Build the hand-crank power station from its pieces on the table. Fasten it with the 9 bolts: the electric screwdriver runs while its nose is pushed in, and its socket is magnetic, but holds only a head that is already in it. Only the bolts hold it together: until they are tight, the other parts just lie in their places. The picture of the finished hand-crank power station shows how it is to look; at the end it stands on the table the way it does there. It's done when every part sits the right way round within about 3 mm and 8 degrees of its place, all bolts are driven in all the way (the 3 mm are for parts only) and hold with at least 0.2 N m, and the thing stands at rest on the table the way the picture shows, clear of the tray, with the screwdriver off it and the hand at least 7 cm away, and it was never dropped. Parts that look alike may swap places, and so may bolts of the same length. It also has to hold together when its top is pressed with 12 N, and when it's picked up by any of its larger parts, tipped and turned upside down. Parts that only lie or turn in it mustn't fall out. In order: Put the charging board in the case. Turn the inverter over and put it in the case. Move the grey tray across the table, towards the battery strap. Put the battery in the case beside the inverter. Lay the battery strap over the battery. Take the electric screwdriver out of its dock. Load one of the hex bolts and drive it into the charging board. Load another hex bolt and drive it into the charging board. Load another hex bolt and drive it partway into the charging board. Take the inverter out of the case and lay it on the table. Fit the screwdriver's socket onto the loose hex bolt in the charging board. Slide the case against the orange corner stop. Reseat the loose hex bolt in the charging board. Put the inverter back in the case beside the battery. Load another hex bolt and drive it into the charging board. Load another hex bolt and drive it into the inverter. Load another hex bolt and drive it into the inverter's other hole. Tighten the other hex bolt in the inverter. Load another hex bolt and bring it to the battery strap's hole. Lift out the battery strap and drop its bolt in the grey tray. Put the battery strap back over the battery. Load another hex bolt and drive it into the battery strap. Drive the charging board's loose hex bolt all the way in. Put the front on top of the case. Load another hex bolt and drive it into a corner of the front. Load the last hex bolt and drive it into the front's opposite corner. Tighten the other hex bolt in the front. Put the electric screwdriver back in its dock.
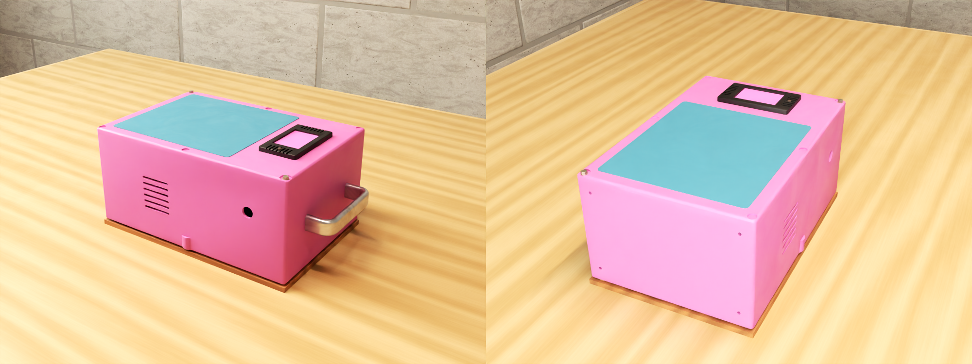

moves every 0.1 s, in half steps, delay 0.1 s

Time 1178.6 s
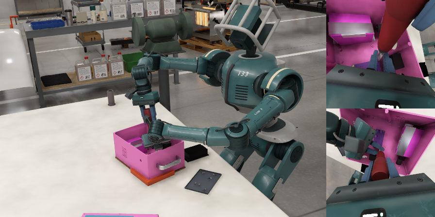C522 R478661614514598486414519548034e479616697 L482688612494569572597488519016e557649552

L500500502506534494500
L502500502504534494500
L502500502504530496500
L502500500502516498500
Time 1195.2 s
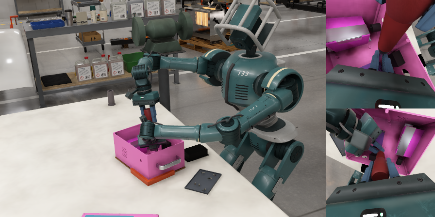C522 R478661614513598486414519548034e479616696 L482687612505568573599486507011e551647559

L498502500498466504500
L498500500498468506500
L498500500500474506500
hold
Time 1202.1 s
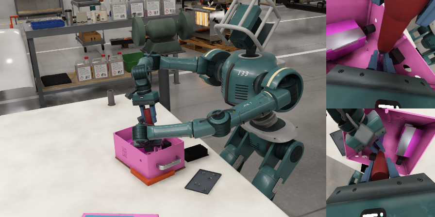C522 R478661614514598486414519548034e479616697 L482687613522563574597484484017e545644570

hold
hold
L500500500500500500483
hold
L500500500
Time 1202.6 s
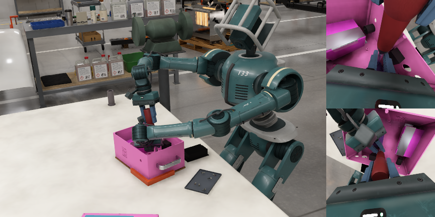C522 R478661614514598486414519548034e479616697 L482687612522563574597484484013e545644570

hold
hold
L500500500498492504500
L498500500496478506500
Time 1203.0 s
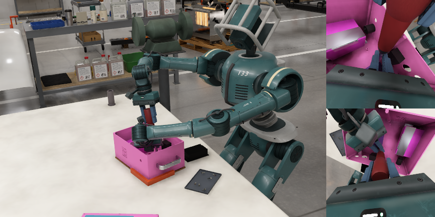C522 R478661614513598486414519548034e479615696 L482687612522563574597483485010e544644571

L498500498496468506500
L498500500496466506500
L498502500496466506500
L498502500496466506500
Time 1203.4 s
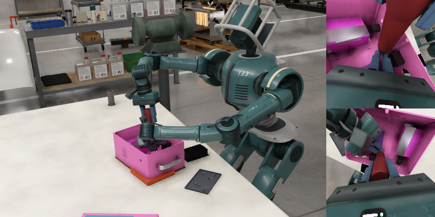C522 R478661614513598486414519548034e479615696 L482687612506566575599486505011e552647558

L498500498498468506500
L498500498500472508500
L500498500502482508500
L500498500500492506515
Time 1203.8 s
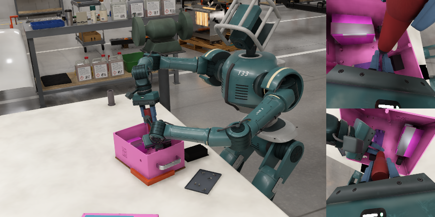C522 R478661614513598486414519548034e479615697 L482687612486568572595490528011e560649549

L500498500500498504506
hold
L500502500500510498500
L500502500500520494500
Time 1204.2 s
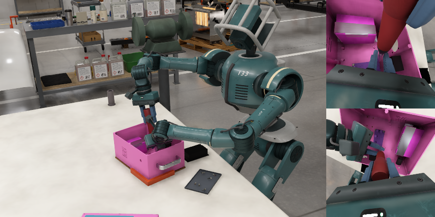C522 R478661614514598486414519548034e479616697 L482687612481567572594492532017e562649547

L500500500500528494500
L502500500502532496500
L502500500504534496500
L502500500506534496500
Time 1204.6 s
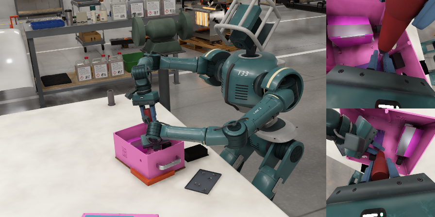C522 R478661614514598486414519548034e479616697 L482687612498567574598488514017e556648554

L502498502504534496500
L502498502504534496500
L502500500502524496500
L502502500
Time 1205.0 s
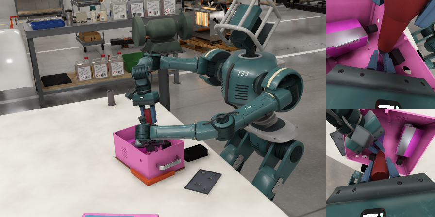C522 R478661614514598486414519548034e479616697 L482687612518564575598485488017e546645567

L502500498500502500500
hold
hold
L500500500500500500483
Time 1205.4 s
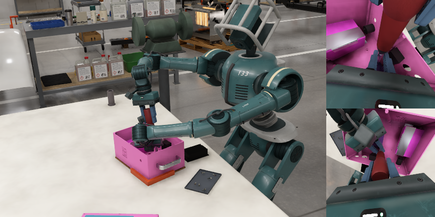C522 R478661614514598486414519548034e479616697 L482687612522563574597485484017e545644570

hold
hold
L502500500
L500500500500500500500
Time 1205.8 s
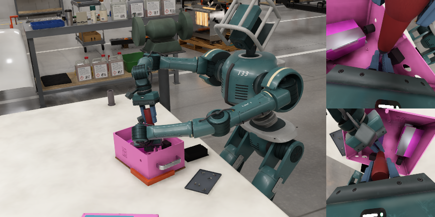C522 R478661614513598486414519548034e479615697 L482687612522563574597484484011e545644571

L500502500498490502500
L498502500496478506500
L498502500496470506500
L498500500496466506500
